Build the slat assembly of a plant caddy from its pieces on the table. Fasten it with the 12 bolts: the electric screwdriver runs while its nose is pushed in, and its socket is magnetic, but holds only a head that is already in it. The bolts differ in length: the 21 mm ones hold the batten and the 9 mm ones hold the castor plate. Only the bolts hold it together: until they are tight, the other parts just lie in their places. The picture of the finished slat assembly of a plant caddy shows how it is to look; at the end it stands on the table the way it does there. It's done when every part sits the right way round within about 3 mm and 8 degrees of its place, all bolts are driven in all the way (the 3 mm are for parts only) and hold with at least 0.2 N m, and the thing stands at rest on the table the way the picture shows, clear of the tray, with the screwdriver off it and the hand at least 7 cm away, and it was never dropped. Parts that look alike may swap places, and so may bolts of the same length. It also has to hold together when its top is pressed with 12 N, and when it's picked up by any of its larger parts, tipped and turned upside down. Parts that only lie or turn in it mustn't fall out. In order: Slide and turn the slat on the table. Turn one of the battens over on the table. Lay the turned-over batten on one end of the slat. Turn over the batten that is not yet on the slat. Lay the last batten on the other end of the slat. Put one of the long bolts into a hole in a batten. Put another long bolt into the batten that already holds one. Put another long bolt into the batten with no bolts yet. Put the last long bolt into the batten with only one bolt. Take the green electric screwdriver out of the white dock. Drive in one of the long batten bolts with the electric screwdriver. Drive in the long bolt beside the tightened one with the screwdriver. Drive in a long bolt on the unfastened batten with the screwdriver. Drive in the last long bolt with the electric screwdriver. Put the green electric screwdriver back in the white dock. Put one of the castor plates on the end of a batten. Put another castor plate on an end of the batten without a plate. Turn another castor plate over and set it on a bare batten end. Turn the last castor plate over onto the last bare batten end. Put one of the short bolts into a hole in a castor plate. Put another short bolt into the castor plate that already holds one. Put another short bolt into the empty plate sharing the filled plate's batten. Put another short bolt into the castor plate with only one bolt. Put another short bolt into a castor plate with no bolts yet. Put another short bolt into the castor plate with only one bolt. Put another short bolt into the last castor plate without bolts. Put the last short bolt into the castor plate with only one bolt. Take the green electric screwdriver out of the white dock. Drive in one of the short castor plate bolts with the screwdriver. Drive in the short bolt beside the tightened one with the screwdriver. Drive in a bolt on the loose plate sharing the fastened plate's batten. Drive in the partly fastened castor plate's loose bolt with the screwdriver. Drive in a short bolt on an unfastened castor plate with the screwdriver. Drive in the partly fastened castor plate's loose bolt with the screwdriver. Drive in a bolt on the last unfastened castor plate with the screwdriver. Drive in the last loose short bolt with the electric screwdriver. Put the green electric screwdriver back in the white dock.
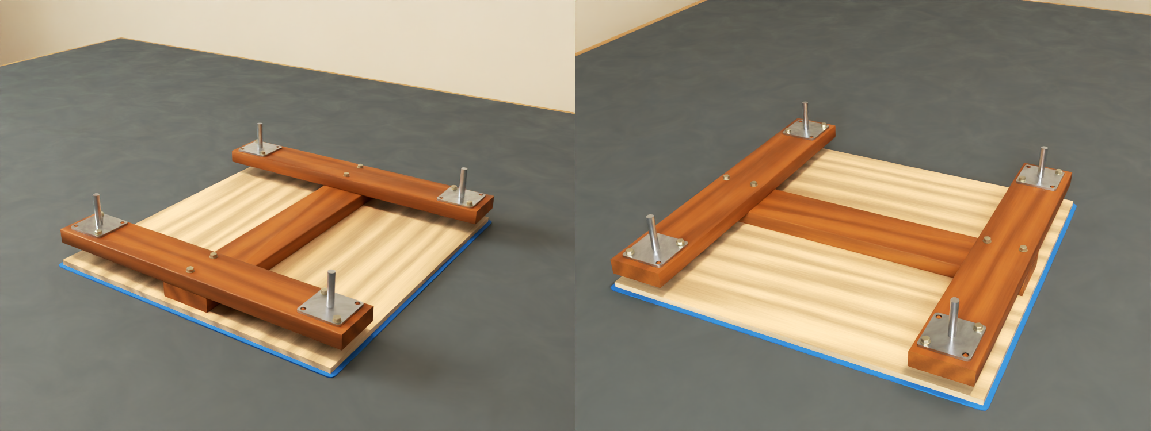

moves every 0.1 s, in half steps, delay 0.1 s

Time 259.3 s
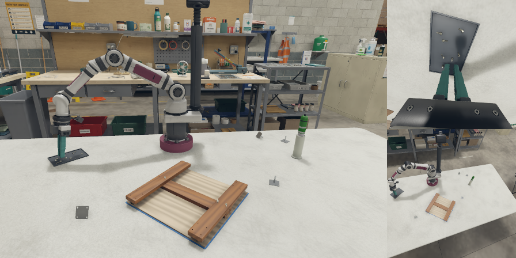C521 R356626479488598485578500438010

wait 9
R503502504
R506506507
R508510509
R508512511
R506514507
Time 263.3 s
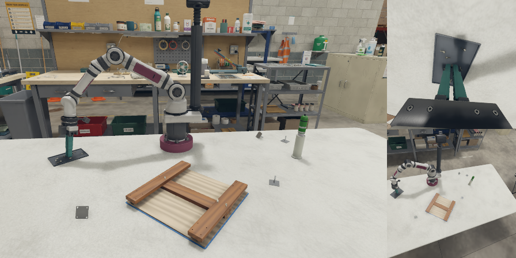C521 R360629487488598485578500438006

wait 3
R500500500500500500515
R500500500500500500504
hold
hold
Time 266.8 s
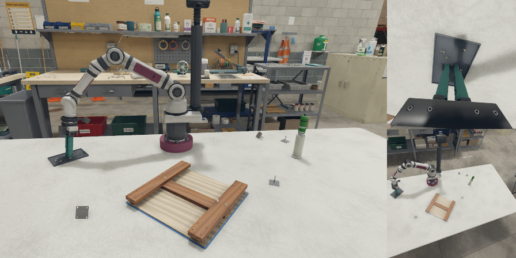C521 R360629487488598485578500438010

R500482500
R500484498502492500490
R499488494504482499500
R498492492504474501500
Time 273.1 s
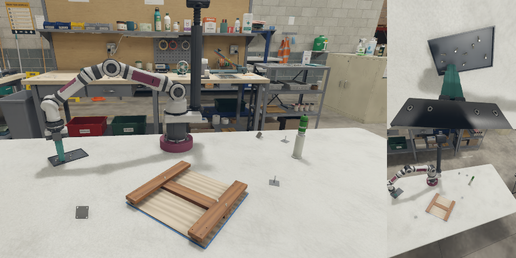C521 R358629476500600500589500546000

R498488500500516498514
R499488496499524496510
R499490494499528496500
R499492494499532496500
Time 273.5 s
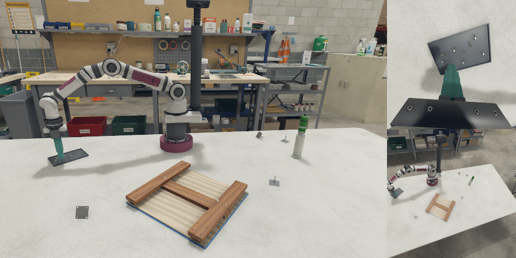C521 R358626476501600499593499535000

R499492494499534494500
R501492494499534494500
R501492494499534496500
R498492492499534496500
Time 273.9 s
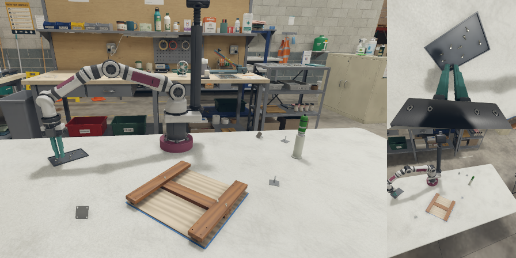C521 R358624475505600498599495511010

R498494492499534494500
R499494494499534494500
R499494494499534494500
R499492494499534494500
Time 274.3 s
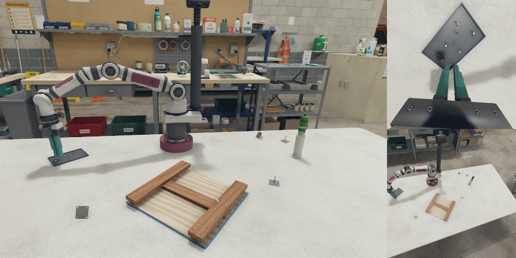C521 R357622474508600496599492485010

R499494494501534494500
R498494492501534494500
R498496492501532494500
R499502494499526496500
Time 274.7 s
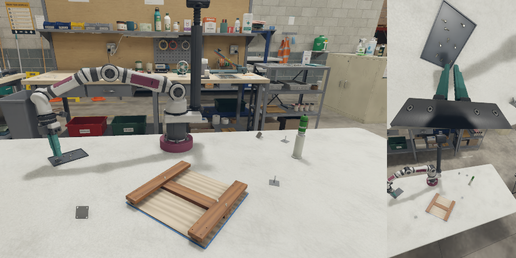C521 R357621472511599493591487460010

R499510496499520496500
R500516498500514498500
R500518498500508498500
R500516500
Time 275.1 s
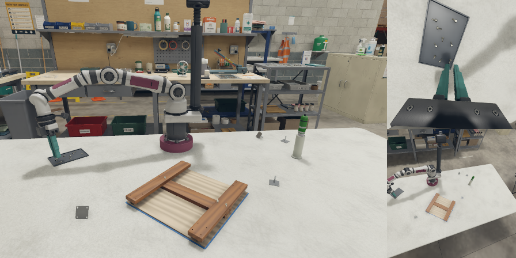C521 R357623471513599491583485446010

R500512500
R500506500
hold
hold
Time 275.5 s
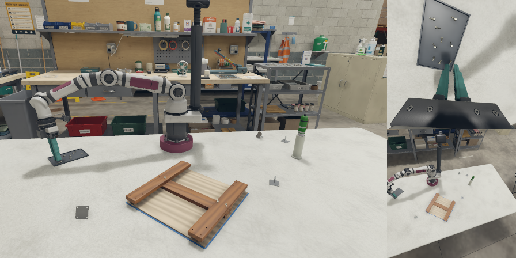C521 R357625471513599491582484445010

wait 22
R500500500500502500500
R503502504500510500500
R505504505500518500500
R506504507500524500500
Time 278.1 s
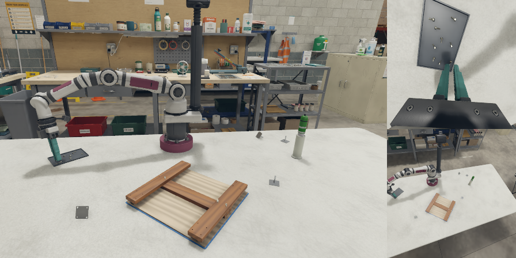C521 R357626471513599491580484443010

R506506509500528500500
R506506509500526500500
R506508507500520500500
R503510504
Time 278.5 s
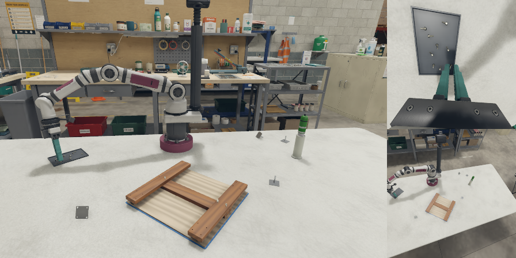C521 R358627473511599488568484428010

R503512504
R502510502502500500500
R500506500
hold
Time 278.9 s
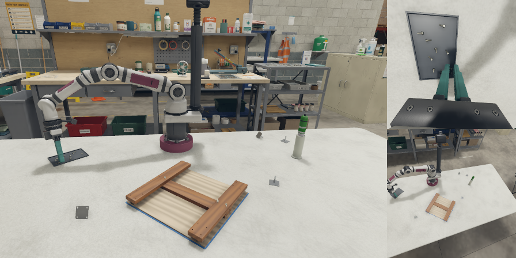C521 R359629474510599488565484425010

hold
R500500500500500500490
hold
hold
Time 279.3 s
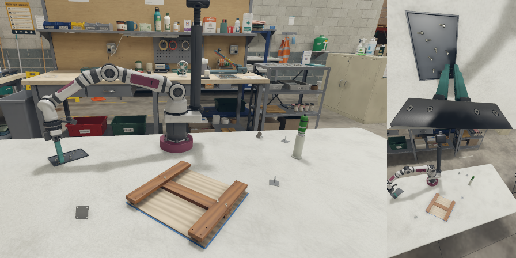C521 R359629474510599489565484425007

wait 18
R500498500
R500494500
R504488497
R507484496500500498500
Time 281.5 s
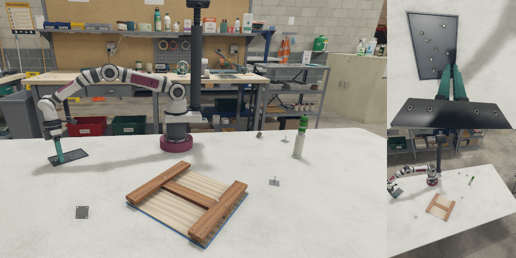C521 R359629474510599488565484425006

R520482490501502494500
R536480478500502488500
R559484467500502482500
R580490461501502475500
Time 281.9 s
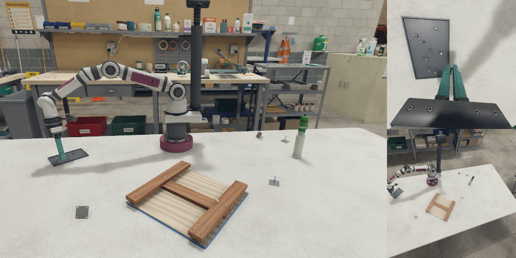C521 R363625471514598488563482425006

R593492458504502471500
R600492459506502468500
R604492462505504466500
R605490466507504466500
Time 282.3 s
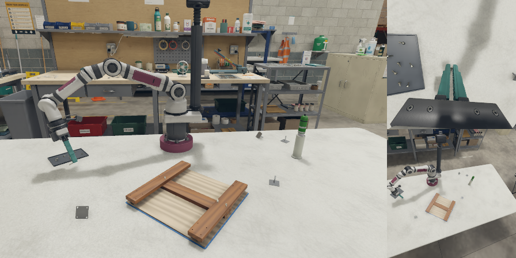C521 R382623462532594491558473423006

R607490465509504463500
R605490464511506463500
R604488468513506463500
R601486473513506465500
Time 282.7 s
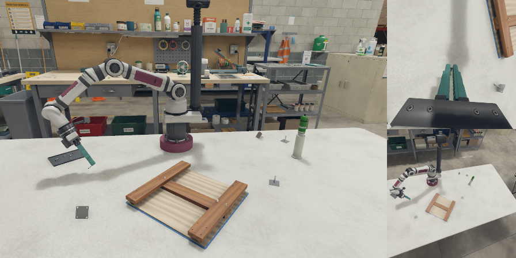C521 R407621454557582496545464418006

R597488476515508464500
R593490474517506466500
R589488475517506466500
R587486476517506466500
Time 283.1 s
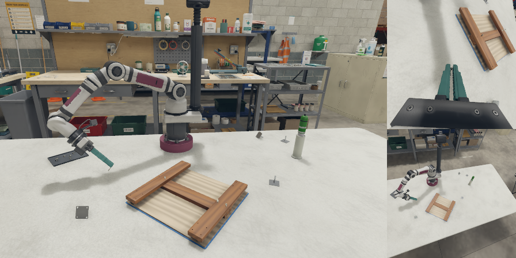C521 R428618448575566502533465412006

R583484477520506467500
R581482475522506469500
R581482475522504469500
R579482477524504468500
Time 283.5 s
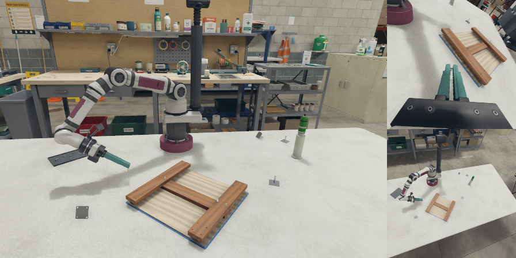C521 R444615443587549506523471407006

R576482480524504470500
R570484481525502472500
R563488487525502474500
R556492492524504477500
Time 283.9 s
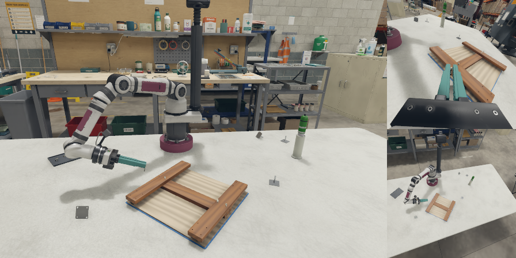C521 R460611439595528512517485403006

R544500495520504479500
R530508498515502485500
R516516501509500492500
R508520500504500497500
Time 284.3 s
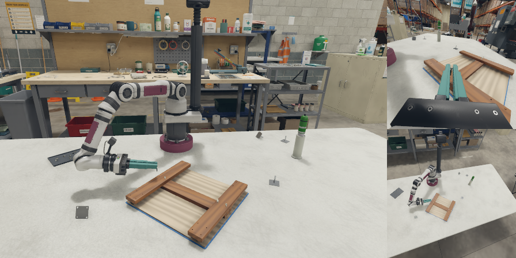C521 R470611438598511514514497401006

R504518499
R500512498
R500508500
hold
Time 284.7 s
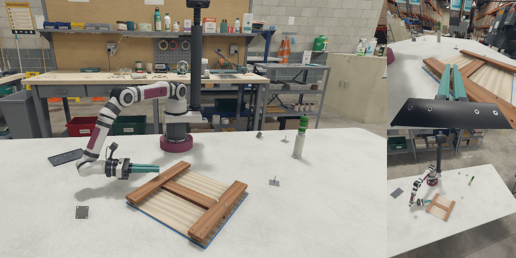C521 R471615438599510514514499401006

R500500500
hold
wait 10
R500502500
R498508500
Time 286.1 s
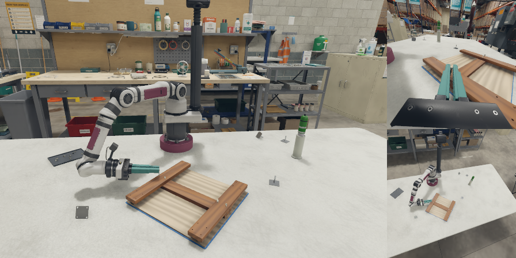C521 R471615438599510514514499401006

R498510500
R500508500
hold
hold
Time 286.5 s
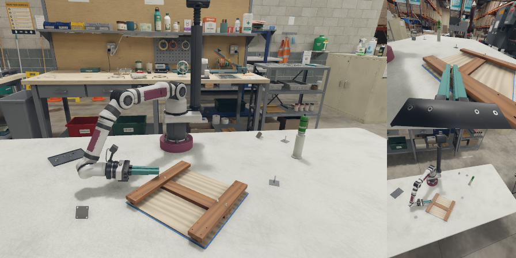C521 R471617438599510514514499401006

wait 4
R500502500
R500506500
R500506500
R500506500
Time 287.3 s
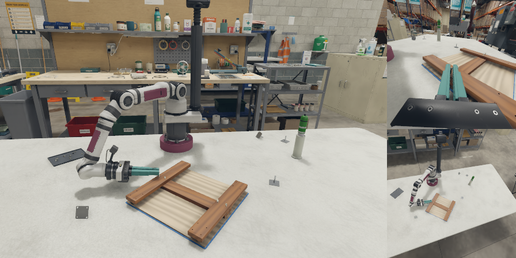C521 R471618438599510514514499401006

R500508500
R500508500
R500506500
hold
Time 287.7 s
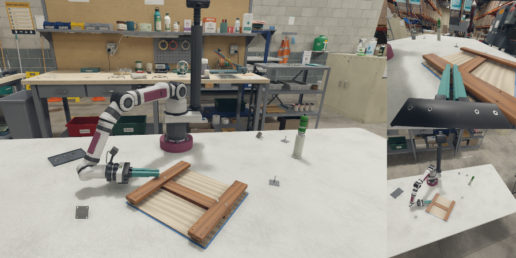C521 R471619438599510514514499401006

R500502500
hold
hold
hold
R500500500500500500515
R500500500500500500505
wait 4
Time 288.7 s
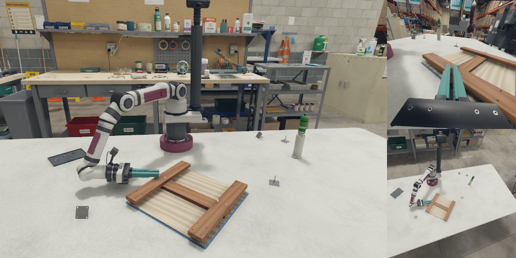C521 R471619438599510514514499401006

hold
hold
hold
hold
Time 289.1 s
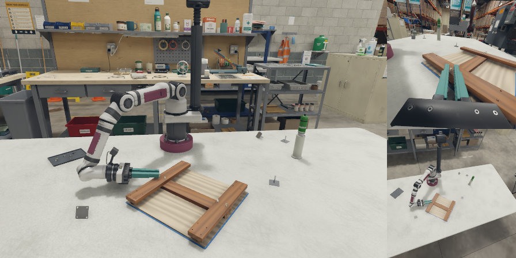C521 R471619438599510514514499401011

hold
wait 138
R500498500
R498496500
R498494500
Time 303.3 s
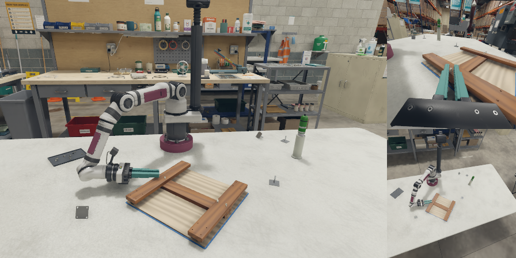C521 R471619438599510514514499401011

R496490499
R503486495500498500500
R514480491500496502500
R534474487503492504540
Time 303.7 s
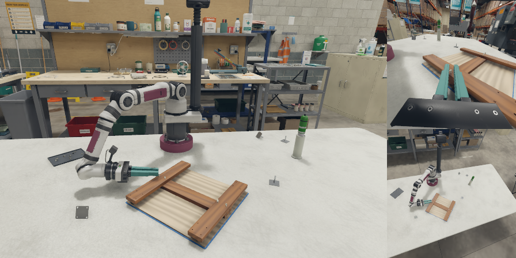C521 R471617437598510514514499401011

R554470487503488505540
R572468491505486505540
R583468495507486505540
R591466504509486504540
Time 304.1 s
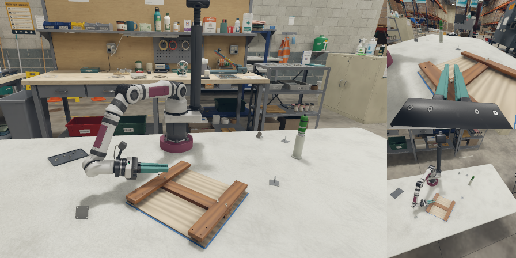C521 R482611435596513523522502403011

R593462513511488504540
R591462524513490503534
R590464532513490505500
R588468539515490505500
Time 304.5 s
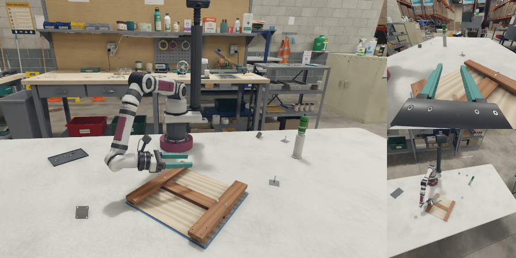C521 R502603438593515533531511406051

R585470546516490507500
R584470548514490507500
R582474548512490510500
R579478547508488511500
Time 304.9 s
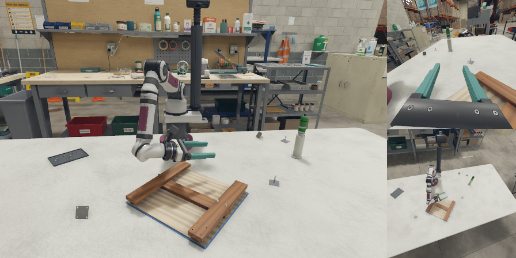C521 R521597447590516541537522410058

R581482544504486509500
R583484538498484511500
R588486531494484509500
R591488526489484508500
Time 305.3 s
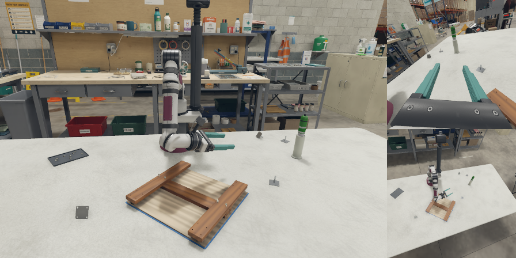C521 R539592456583522550544528415058

R591490524487482507500
R593492525484484503500
R595492525486486501500
R594492527486486501500
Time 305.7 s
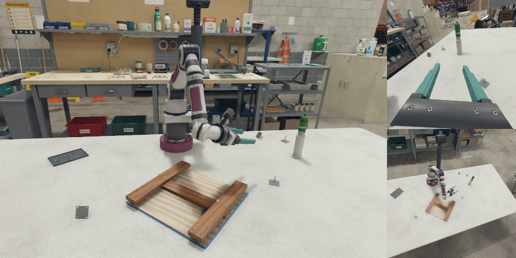C521 R559590462575532559554523419058

R592494528485486499500
R592494528487488497500
R592496530489490496500
R593498534489490494500
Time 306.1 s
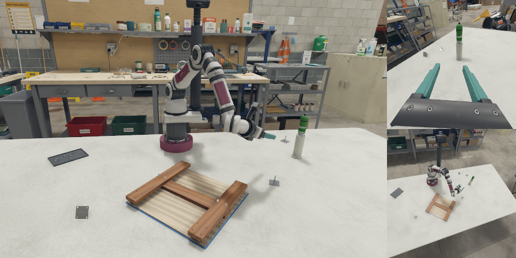C521 R579589469567538563563516424058

R593498536489490494500
R592498540491492494500
R591496544492492491500
R586496548492492491500
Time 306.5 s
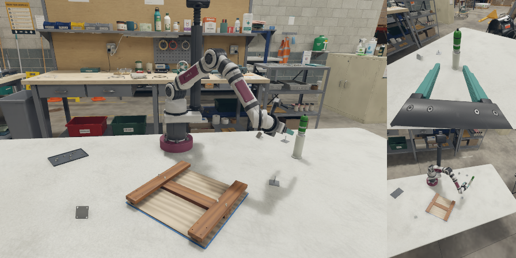C521 R599588477563541566570508429058

R575500548492494493500
R562504544494498493500
R549510537497500495500
R532512528499500496500
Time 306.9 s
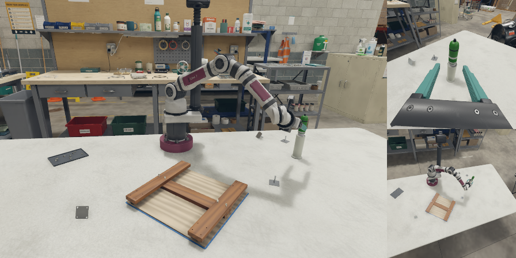C521 R617588488561541568574501433058

R520510518
R510506510
hold
hold
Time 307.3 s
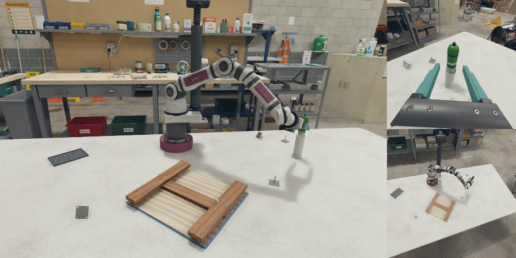C521 R621590492561540568574500433058

R502500498
hold
hold
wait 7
R503502504
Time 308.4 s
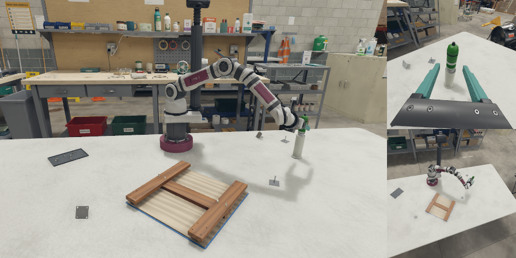C521 R621590492562540568574500433058

R508506509
R513508516
R519510521500500500488
R521512522
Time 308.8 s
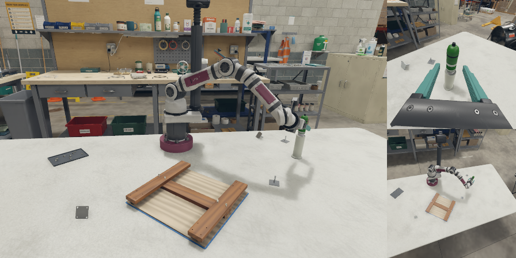C521 R623591494561540568574500433058

R521512520
R518512519
R514512518
R511508514
